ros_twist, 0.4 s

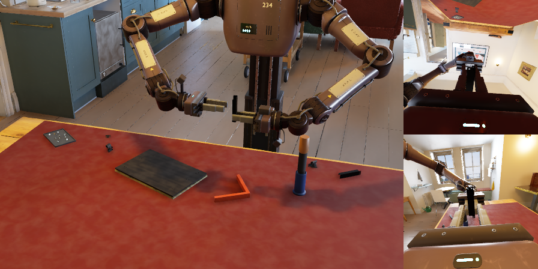R 473 -44 337, 0 100 0, 100 0 1, 30. L 473 7 308, 1 -100 0, 100 1 -1, 18. Base. Camera 1921 342 1007, -85 -27 -46, -30 95 -1

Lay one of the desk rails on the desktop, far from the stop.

right_twist: {linear: {x: -0.001, y: 0.003, z: -0.001}, angular: {x: 0.00, y: 0.00, z: 0.00}}
right_gripper: {position: 0.030}
left_twist: {linear: {x: -0.002, y: -0.002, z: 0.002}, angular: {x: -0.01, y: -0.01, z: 0.00}}
left_gripper: {position: 0.000}
cmd_vel: {linear: {x: 0.000, y: 0.000}, angular: {z: 0.000}}
